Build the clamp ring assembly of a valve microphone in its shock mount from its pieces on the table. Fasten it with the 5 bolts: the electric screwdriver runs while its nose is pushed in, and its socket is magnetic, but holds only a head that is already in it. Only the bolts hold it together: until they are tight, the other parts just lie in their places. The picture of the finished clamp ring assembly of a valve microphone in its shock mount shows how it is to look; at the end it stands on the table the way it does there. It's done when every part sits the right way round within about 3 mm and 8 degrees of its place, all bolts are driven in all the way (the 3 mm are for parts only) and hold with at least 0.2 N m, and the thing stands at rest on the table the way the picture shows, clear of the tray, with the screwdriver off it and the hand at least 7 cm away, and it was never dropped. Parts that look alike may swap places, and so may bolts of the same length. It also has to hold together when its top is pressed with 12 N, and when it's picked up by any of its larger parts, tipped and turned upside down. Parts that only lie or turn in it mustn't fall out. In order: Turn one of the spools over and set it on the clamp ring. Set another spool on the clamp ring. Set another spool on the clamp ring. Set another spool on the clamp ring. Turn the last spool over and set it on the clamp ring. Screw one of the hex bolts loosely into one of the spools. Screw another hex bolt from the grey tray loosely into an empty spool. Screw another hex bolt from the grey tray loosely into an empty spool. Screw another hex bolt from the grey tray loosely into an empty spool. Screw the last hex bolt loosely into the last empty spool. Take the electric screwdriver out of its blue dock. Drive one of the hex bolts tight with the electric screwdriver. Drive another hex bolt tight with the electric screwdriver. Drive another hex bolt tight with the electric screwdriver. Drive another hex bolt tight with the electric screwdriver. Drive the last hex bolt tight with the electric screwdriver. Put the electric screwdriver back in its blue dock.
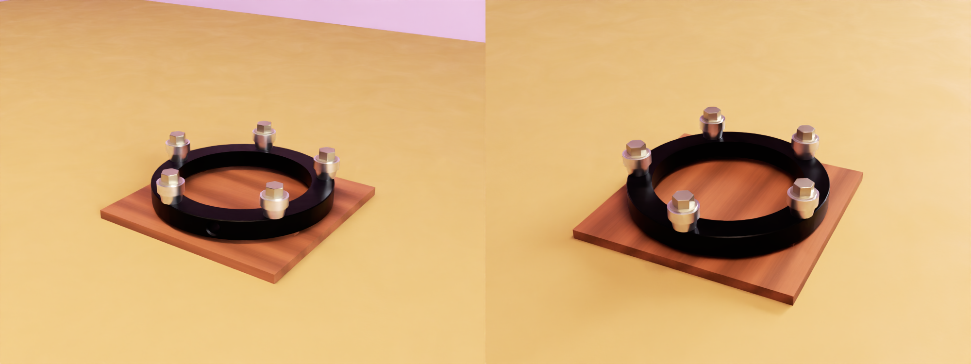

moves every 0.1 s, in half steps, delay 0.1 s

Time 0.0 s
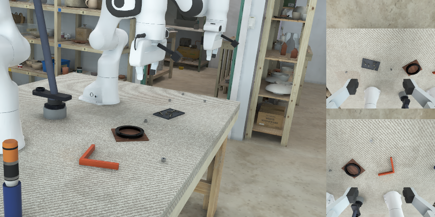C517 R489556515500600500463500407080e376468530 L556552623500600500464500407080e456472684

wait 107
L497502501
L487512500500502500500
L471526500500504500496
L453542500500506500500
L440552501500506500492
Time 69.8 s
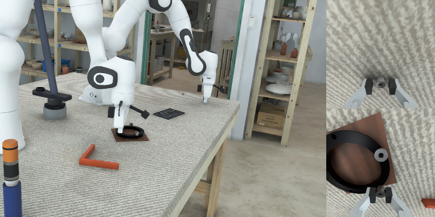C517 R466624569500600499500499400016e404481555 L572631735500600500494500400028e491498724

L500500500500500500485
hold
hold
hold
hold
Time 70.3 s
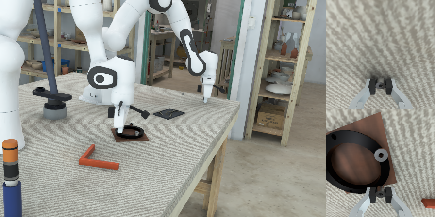C517 R466624569500600499500499400016e404481555 L572631735500600500494500400017e491498724

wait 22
R500502500
R500508500
R500510500
R499510502
R500506500
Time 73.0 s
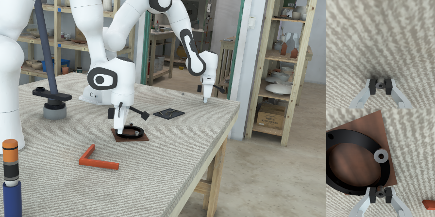C517 R466625569500600499500499400016e405481555 L572631735500600500494500400016e491498724

hold
hold
hold
hold
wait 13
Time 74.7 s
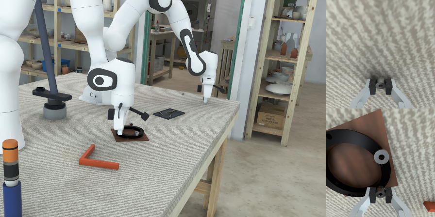C517 R466626569500600500500500400016e406482555 L572631735500600500494500400016e491498724

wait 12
R500502500500500500515 L500494500
R500502500500500500511 L500480500
R500496500 L497462496
R500480500 L491448482500502500500
R501462498 L481446465500506500500
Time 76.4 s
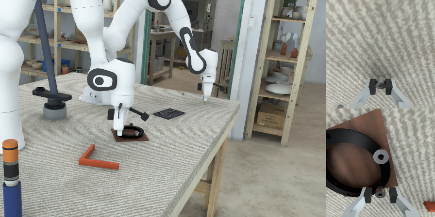C517 R466626569500600500499500400031e406482555 L572627735500600500494500400016e489496724

R501446487500502500500 L468462436499508502500
R504442469500504500500 L453482416499510502500
R508452440500508500500 L447494407499512502500
R509468414500510500503 L448496409500512500500
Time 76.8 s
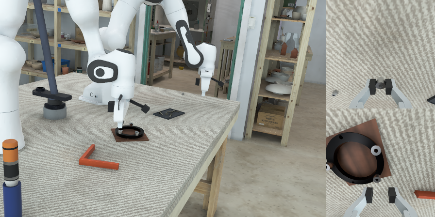C517 R466616566500600500498500400027e398476549 L566619722500600500489500401016e483487718

R511478401502512501500 L448496409499512502500
R512482399500512500503 L448496409500512500500
R509484400499512502500 L448496409500514500500
R508482402500512500500 L446498408499514502500e481484474
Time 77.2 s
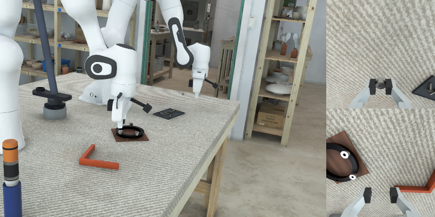C517 R468611549500600500491500400032e395473540 L556618706500600500482500402016e478482710

R511482401500512500500 L448498407499512502500
R512482399500512500503 L448498407499512502500
R512482399500512500500 L448496407499512502500
R511482401498512499500 L449496410500512500500
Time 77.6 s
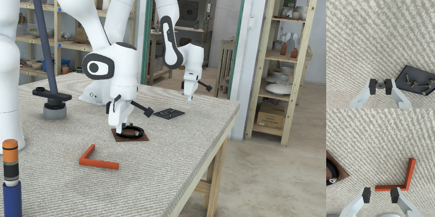C517 R470607525500600501482501402035e393472533 L543618683500600500471500404016e474478703

R511482401497514501500 L450496408500512500500
R512480399499514502503 L450496408500512500500
R512480399500512500500 L448496407499514502500
R511480401498512499500 L448496407499514502500
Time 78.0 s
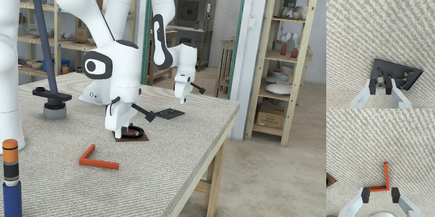C517 R473603504500600500473500404038e393472528 L533617664500600500464501407016e470476696

R509482409498512499500 L448496409499512502500
R508484422500510500500e517506497 L448496409498512499500
R507488439500506500500 L448496409498512499500
R506490459498504499505 L448496407500512500500
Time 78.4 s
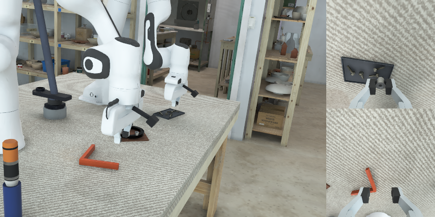C517 R475599485500600501465501406038e396473526 L522616645500600500455500411016e467475689

R503496479 L448496407499514502500
L448496407499514502500
R500500500499500502497 L450494408500512500500e505508476
L448494407500512500500
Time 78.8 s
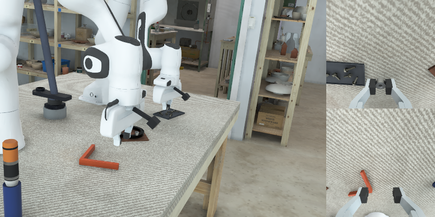C517 R476597479500600500463500407043e397473526 L511615625500600500447500415016e467476683

L448496409497512501500
L448498409497512501500
L448496407500512500500
L449496410500512500500
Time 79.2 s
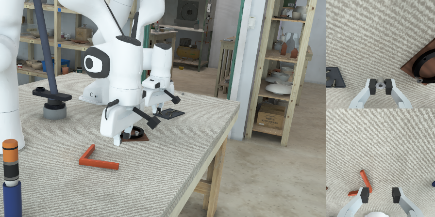C517 R476597479500600500464500407040e397473526 L500614606500600500440500420016e468478676

L452500414498512499500
L458512425497510501500
L470530446500508500500
L481544469
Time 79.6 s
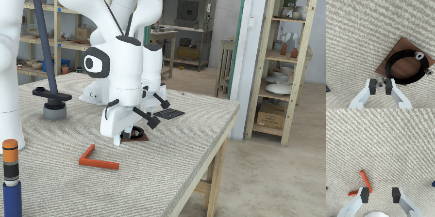C517 R476597479500600500463500407040e397473526 L491614589500600500434500425016e470483668

L493546488498502499500
L499536497
L501520503
hold
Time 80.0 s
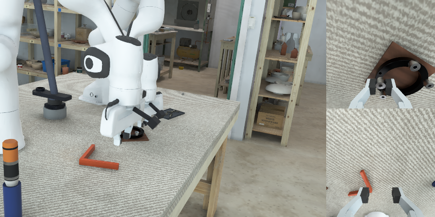C517 R476597479500600500463500407040e397473526 L487623583500600500432500427016e474489661

L502500501
hold
hold
hold
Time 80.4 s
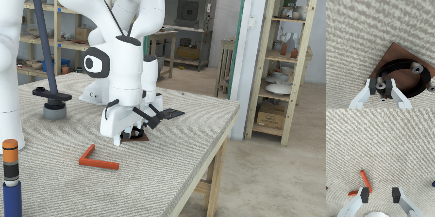C517 R476597479500600500463500407040e397473526 L487624584500600500432500427016e474489661

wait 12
L500502500
L500508500
L500512500
L500510500
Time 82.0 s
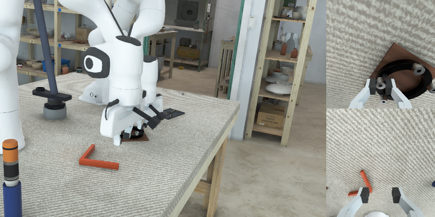C517 R476597479500600500463500407040e397473526 L487625584500600500432500427016e475489661

L500506500
hold
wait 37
L500502500500500500515
L500502500500500500511
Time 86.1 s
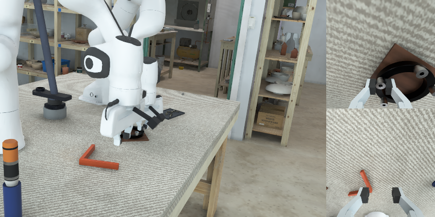C517 R476597479500600500463500407040e397473526 L487626584500600500432500427016e475490660

hold
hold
hold
L500488500
L500472500
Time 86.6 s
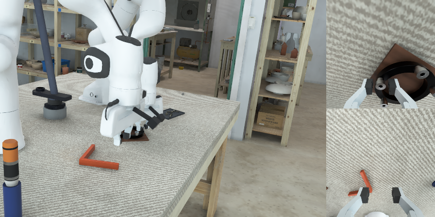C517 R476597479500600500463500407040e397473526 L487626584500600500432500427027e475490660

L505452503
L514440513500498500505
L536440528500494500500
L558452545501490503503e490470550
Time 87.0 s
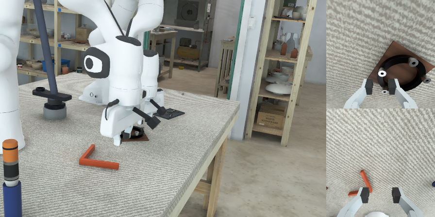C517 R476598479500600500463500407040e397473526 L489617585501600500432500426027e472485665

L574464559501488503500
L578470565500486500500
L572474573500486500500
R500500500 L566476582502486501500
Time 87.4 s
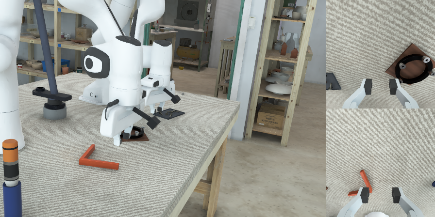C517 R476598479500600500463500407040e397473526 L500609594500600499437499422030e469479675

L556480588502486501500
L546488595502486501504
L537494599500486500500
L530498600500486500505
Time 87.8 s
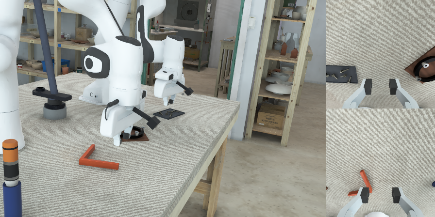C517 R476598479500600500463500407040e397473526 L514604614500600499447499415030e463475682

L526500600503486499500
L525502602503486499500
L522502603501486498500
L520504604500488500503
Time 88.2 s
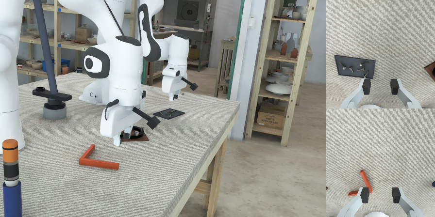C517 R476598479500600500463500407040e397473526 L520604636500600499455499410035e457472686

L518506603502488501500
L518506603502486501500
L520504604503486499500
L520504604503488499500
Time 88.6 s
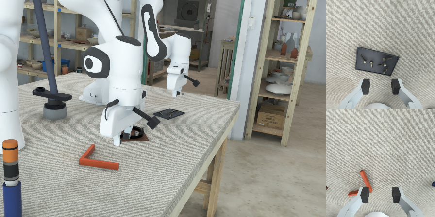C517 R475598479500600500463500407040e397473526 L524606658500600499464499407038e453470690

L519504606500488500500
L520504604500486500504
L520504604502486501500
L520506604502486501504
